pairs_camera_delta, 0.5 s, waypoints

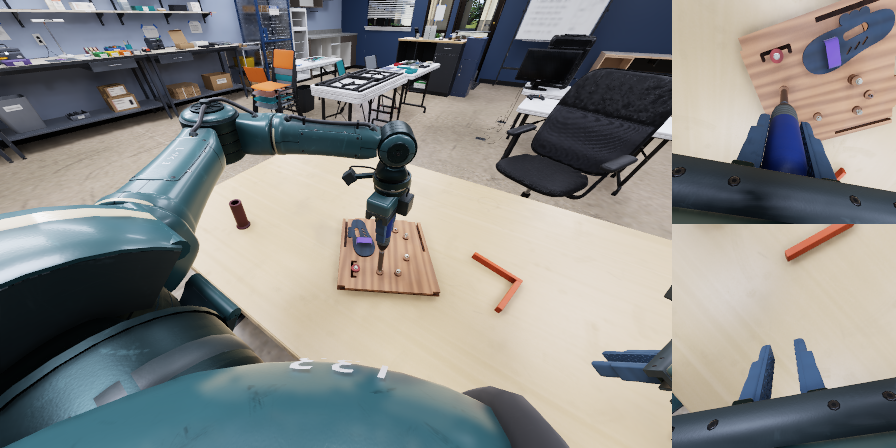R 446 226 363, -15 47 87, 90 -29 31, 24. L 113 18 518, 6 73 68, 57 -59 58, 32. Base. Head 35 43. Camera 549, 0 -73 -68

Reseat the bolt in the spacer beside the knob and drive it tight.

R: position x=+0 y=+0 z=+0 rotation rx=+0.3 ry=-0.2 rz=+0.2 | L: position x=-1 y=+5 z=+5 grip=-32 | base forward=+0 left=+0 turn_left=+0.0 | head pan=-0.1 tilt=+0.0
